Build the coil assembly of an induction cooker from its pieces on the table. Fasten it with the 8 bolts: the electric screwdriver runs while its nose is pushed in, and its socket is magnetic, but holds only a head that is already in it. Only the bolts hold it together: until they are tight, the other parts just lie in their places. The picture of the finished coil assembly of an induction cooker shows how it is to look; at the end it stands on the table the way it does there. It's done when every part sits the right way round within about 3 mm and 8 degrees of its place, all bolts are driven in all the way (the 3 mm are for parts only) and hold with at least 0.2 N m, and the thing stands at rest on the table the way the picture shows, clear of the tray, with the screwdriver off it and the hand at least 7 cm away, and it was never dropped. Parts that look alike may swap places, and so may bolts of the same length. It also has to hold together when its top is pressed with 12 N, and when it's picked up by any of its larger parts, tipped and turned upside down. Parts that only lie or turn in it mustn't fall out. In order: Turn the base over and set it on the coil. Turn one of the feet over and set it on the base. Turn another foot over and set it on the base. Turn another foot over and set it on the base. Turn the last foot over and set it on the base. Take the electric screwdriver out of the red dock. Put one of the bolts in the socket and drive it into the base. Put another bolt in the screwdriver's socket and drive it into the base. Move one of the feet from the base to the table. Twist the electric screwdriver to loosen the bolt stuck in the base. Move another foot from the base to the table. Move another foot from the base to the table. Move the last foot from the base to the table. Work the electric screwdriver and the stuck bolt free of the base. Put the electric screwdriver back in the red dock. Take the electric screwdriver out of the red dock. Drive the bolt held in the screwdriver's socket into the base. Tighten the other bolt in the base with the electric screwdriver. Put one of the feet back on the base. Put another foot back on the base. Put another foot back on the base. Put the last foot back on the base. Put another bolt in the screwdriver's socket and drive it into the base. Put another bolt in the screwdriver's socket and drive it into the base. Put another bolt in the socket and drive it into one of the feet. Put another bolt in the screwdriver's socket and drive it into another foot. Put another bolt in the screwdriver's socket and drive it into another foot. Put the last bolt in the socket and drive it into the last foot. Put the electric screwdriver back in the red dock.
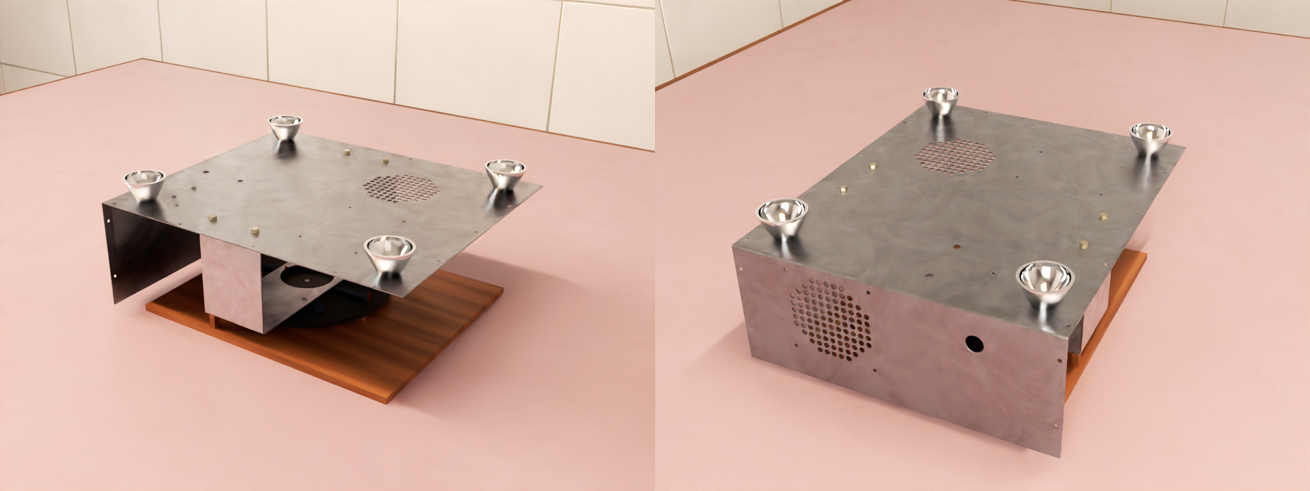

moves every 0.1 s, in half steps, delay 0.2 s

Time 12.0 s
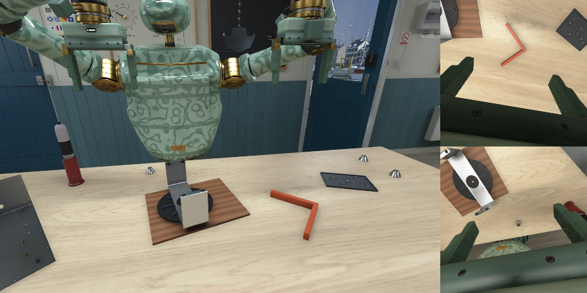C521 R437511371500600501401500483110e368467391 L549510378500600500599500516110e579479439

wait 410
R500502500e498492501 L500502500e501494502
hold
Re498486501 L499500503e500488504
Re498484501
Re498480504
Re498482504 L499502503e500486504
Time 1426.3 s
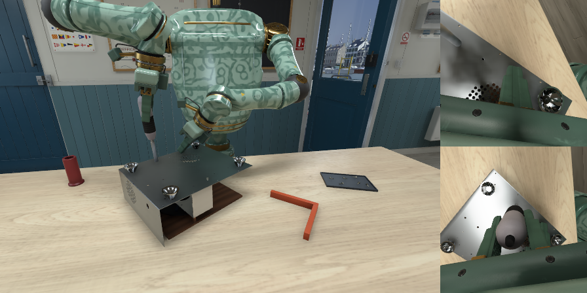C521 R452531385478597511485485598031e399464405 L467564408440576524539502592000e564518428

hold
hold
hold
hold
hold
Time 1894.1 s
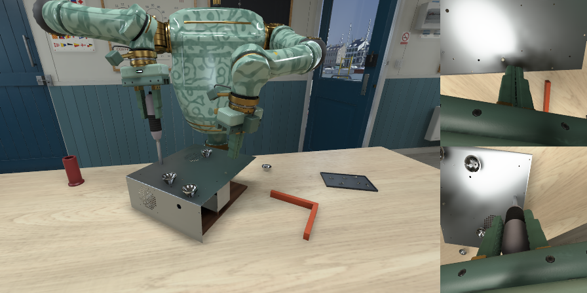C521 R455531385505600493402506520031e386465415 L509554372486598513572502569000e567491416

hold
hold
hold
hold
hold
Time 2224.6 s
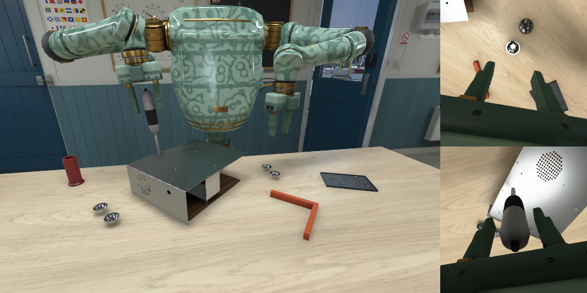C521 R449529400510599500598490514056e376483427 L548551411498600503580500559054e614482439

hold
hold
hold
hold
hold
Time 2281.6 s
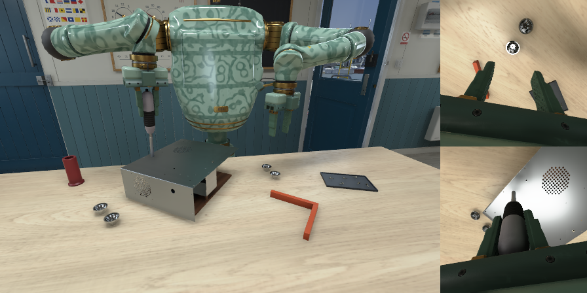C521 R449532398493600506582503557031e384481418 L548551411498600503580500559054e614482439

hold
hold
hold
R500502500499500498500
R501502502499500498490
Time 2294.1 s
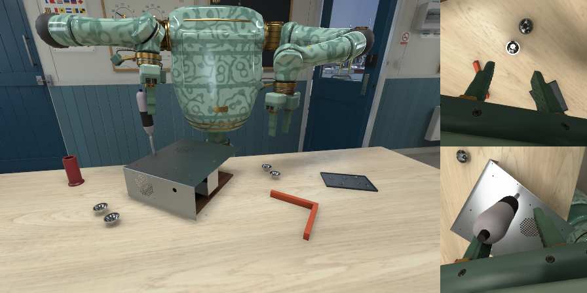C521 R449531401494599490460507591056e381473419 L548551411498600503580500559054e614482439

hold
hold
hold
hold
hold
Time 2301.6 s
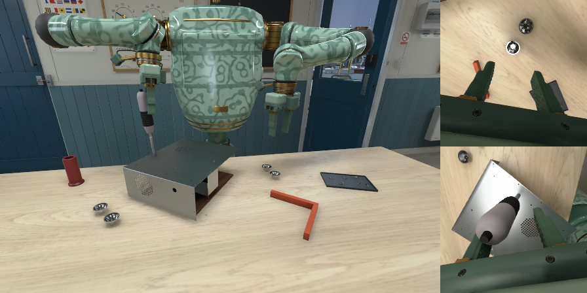C521 R449531401494599489460508591056e381473420 L548551411498600503580500559054e614482439

hold
hold
hold
hold
hold
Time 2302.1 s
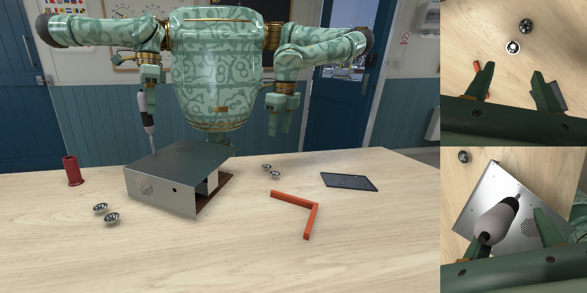C521 R449531401494599489460508591056e381473420 L548551411498600503580500559054e614482439

hold
hold
hold
hold
hold
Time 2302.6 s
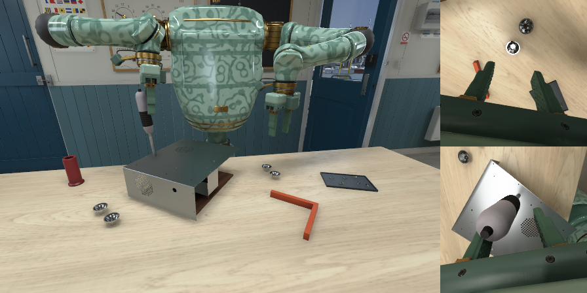C521 R449531401494599489460508591056e381473420 L548551411498600503580500559054e614482439

hold
hold
hold
hold
hold
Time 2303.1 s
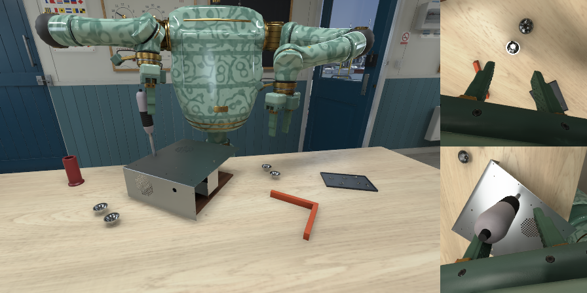C521 R449531401494599489460508591056e381473420 L548551411498600503580500559054e614482439

hold
hold
hold
hold
hold
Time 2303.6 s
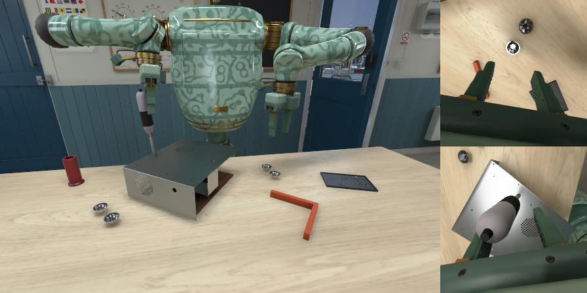C521 R449531401494599489460508591056e381473420 L548551411498600503580500559054e614482439

hold
hold
hold
hold
hold
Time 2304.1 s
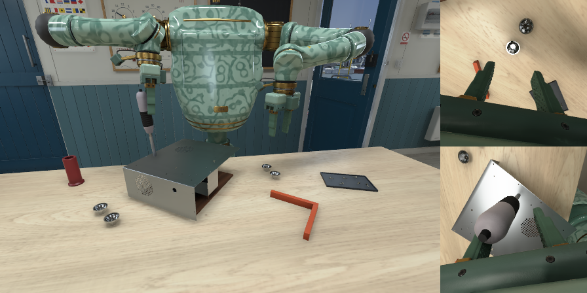C521 R449531401494599489460508591056e381473420 L548551411498600503580500559054e614482439

hold
hold
hold
hold
hold
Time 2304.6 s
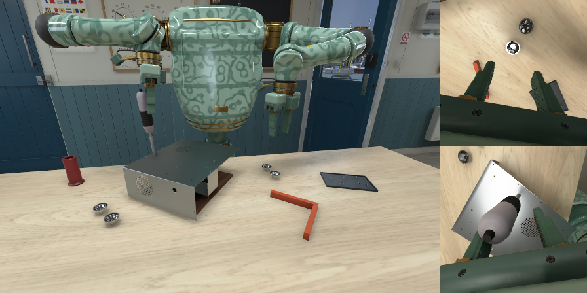C521 R449531401494599489460508591056e381473420 L548551411498600503580500559054e614482439

hold
hold
hold
hold
hold
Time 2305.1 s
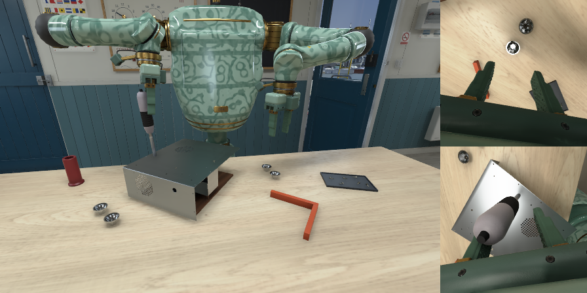C521 R449531401494599489460508591056e381473420 L548551411498600503580500559054e614482439

hold
hold
hold
hold
hold
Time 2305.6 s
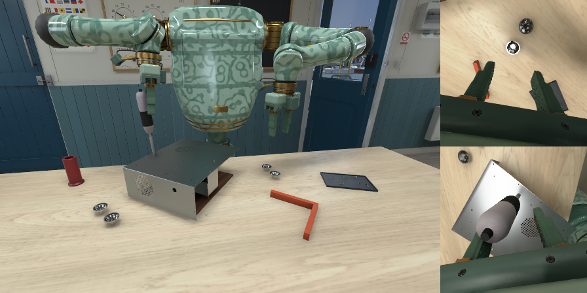C521 R449531401494599489460508591056e381473420 L548551411498600503580500559054e614482439

hold
hold
hold
hold
hold
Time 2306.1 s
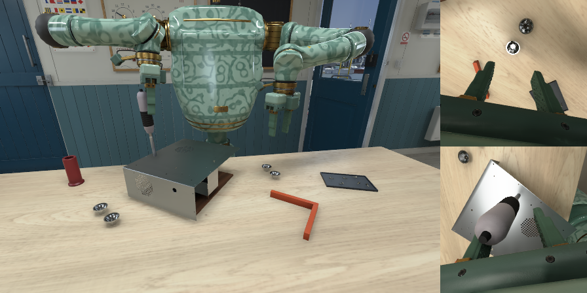C521 R449531401494599489460508591056e381473420 L548551411498600503580500559054e614482439

hold
hold
hold
hold
hold
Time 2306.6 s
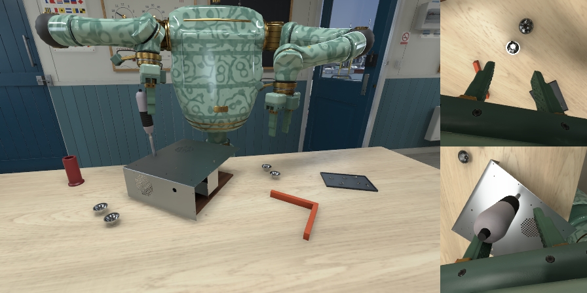C521 R449531401494599489460508591056e381473420 L548551411498600503580500559054e614482439

hold
hold
R500500500499504498503
R500500500502516496500
R499500498504528495500
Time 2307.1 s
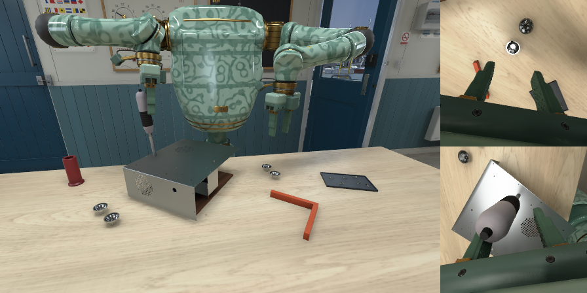C521 R449531401495599489463508593059e381473420 L548551411498600503580500559054e614482439

R498500497505534492495
R496502498505536492500
R496500498506538494500
R496500498506536494500
R498500497506536494500
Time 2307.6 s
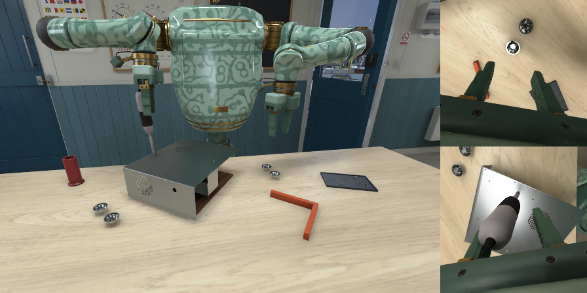C521 R448531400498600496496504600054e380475421 L548551411498600503580500559054e614482439

R496500498507536496500
R496500498507536496500
R496500498505536497500
R497500499505534497500
R499500498508536498500
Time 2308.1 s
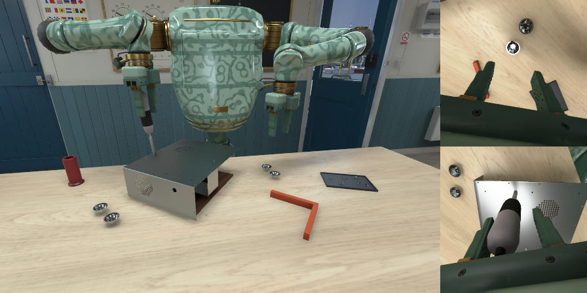C521 R448532399501600502531498595054e379477423 L548551411498600503580500559054e614482439

R498500497508536498500
R498502497508536498500
R497502499504534500500
R498500501504534502500
R500498500502536503500
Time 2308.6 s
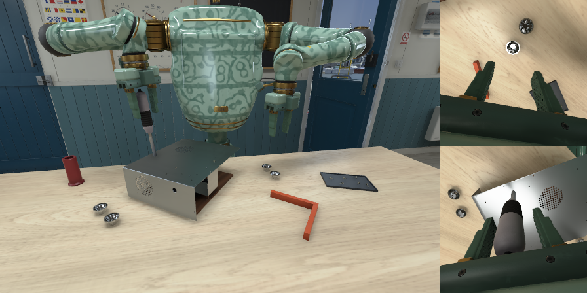C521 R447532399504600508561491579054e378479424 L548551411498600503580500559054e614482439

R500498500501536502500
R500500500501534502500
R500502500502536503500
R500500500502536503500
R500498500502536503500
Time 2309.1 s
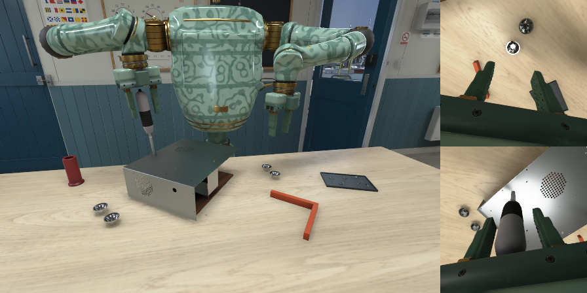C521 R447532398504600508585492553054e378480424 L548551411498600503580500559054e614482439

R500500500502536503500
R500500500501534502500
R500498500501534502500
R501498502502536503500
R501500502502536503500
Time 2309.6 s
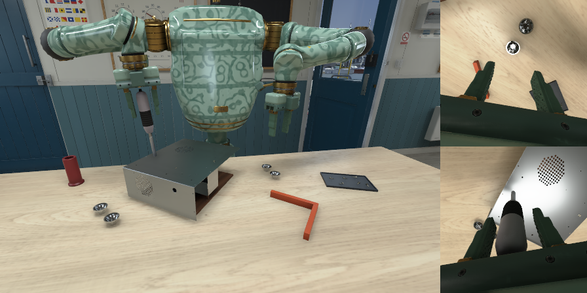C521 R447532398505600508598494521054e379482424 L548551411498600503580500559054e614482439

R501500502502536503500
R498498501502536503500
R498498501501534502500
R498498501501534502500
R498498501500536504500
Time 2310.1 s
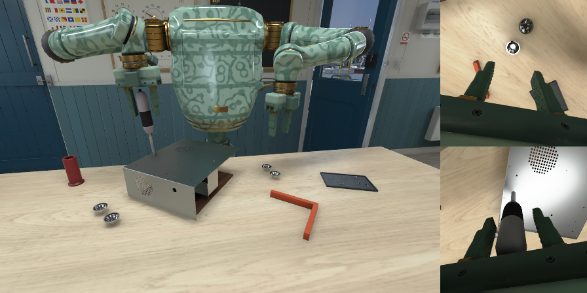C521 R447532398505600508599496486054e379483424 L548551411498600503580500559054e614482439

R500500500500536504500
R501500502502534503500
R501500502502534503500
R501500502501532502500
R500500500500518500500
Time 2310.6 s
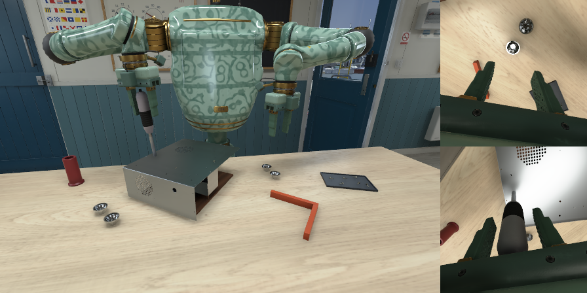C521 R447532398504600508590500457054e379485424 L548551411498600503580500559054e614482439

R498500501500506500500
hold
hold
hold
hold
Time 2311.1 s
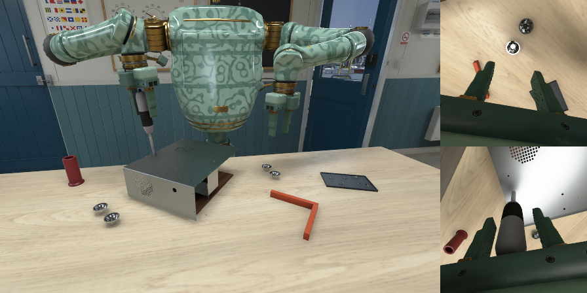C521 R447532398505600508586500449054e379485424 L548551411498600503580500559054e614482439

hold
hold
hold
hold
hold
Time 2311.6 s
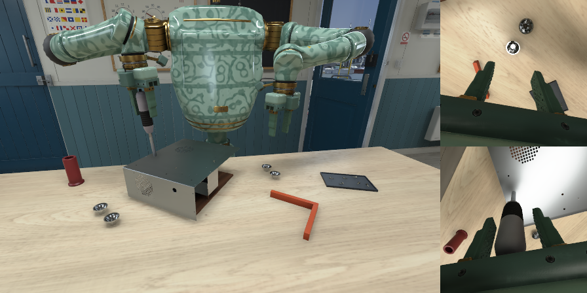C521 R447532398505600508586500449054e379485424 L548551411498600503580500559054e614482439

hold
hold
hold
hold
hold
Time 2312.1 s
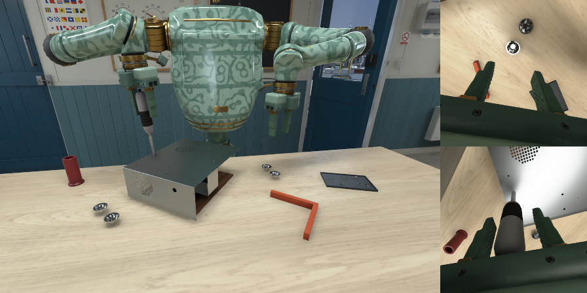C521 R447532398505600508586500449054e379485424 L548551411498600503580500559054e614482439

hold
R500498500500500500482
hold
hold
R501500502
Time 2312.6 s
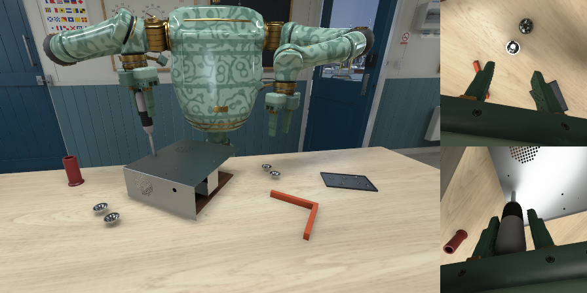C521 R447532398505600508586500449036e379485424 L548551411498600503580500559054e614482439

hold
hold
hold
hold
hold
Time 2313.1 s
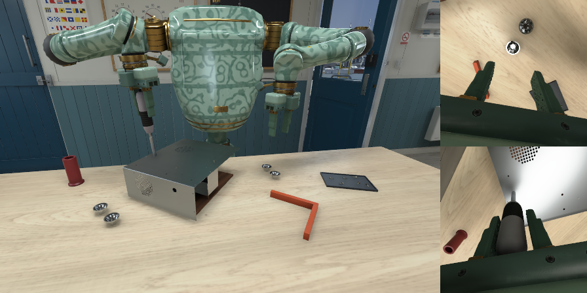C521 R447532398505600508586500449036e379485424 L548551411498600503580500559054e614482439

hold
hold
hold
hold
hold
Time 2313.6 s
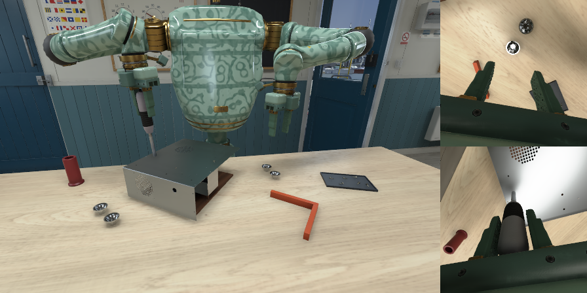C521 R447532398505600508586500449036e379485424 L548551411498600503580500559054e614482439

R500498500500492500500
R502498499500480500500
R502500499500472500500
R503500498498468501500
R504498500498468501500
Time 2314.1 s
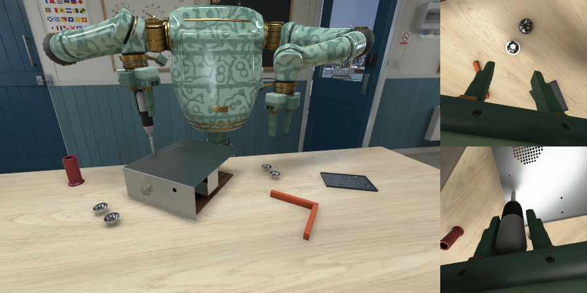C521 R447532398503600509593500464036e380484423 L548551411498600503580500559054e614482439

R504498500500468500500
R504498500500468500500
R503500501500470500500
R503500501500476500500
hold
